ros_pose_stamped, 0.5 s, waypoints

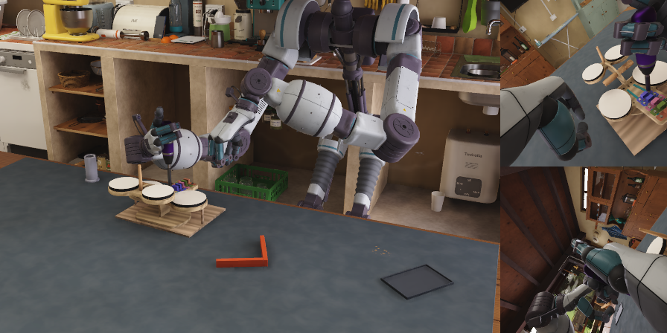R 784 -220 1033, -37 85 38, 93 33 17, 0, tips 89 115 98, 31 47 96, 7 38 76. L 804 -87 934, 0 0 -100, -99 17 0, 0, tips 24 -44 134, 27 -72 135, 9 -54 93. Base. Camera 2140 709 1547, -82 -44 -37, -47 88 0
right_pose: {position: {x: 0.7841, y: -0.2199, z: 1.0326}, orientation: {x: -0.263, y: -0.491, z: -0.516, w: 0.650}}
right_gripper: {position: 0.0000}
right_thumb: {thumb_x: 0.0895, thumb_y: 0.1149, thumb_z: 0.0980}
right_index: {index_x: 0.0308, index_y: 0.0472, index_z: 0.0957}
right_middle: {middle_x: 0.0071, middle_y: 0.0384, middle_z: 0.0765}
left_pose: {position: {x: 0.8042, y: -0.0866, z: 0.9343}, orientation: {x: -0.644, y: 0.765, z: 0.000, w: 0.001}}
left_gripper: {position: 0.0000}
left_thumb: {thumb_x: 0.0245, thumb_y: -0.0440, thumb_z: 0.1335}
left_index: {index_x: 0.0270, index_y: -0.0722, index_z: 0.1354}
left_middle: {middle_x: 0.0087, middle_y: -0.0543, middle_z: 0.0925}
base: {forward: 0.0000, left: 0.0000, turn_left: 0.000}

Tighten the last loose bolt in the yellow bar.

right_pose: {position: {x: 0.7830, y: -0.2195, z: 1.0209}, orientation: {x: -0.264, y: -0.494, z: -0.514, w: 0.649}}
right_thumb: {thumb_x: 0.0833, thumb_y: 0.1181, thumb_z: 0.0986}
right_index: {index_x: 0.0309, index_y: 0.0473, index_z: 0.0902}
right_middle: {middle_x: 0.0077, middle_y: 0.0417, middle_z: 0.0722}
left_pose: {position: {x: 0.8038, y: -0.0864, z: 0.9347}, orientation: {x: -0.644, y: 0.765, z: 0.000, w: 0.001}}
left_thumb: {thumb_x: 0.0247, thumb_y: -0.0444, thumb_z: 0.1328}
left_index: {index_x: 0.0270, index_y: -0.0716, index_z: 0.1352}
left_middle: {middle_x: 0.0087, middle_y: -0.0543, middle_z: 0.0926}
base: {forward: 0.0000, left: 0.0001, turn_left: 0.000}
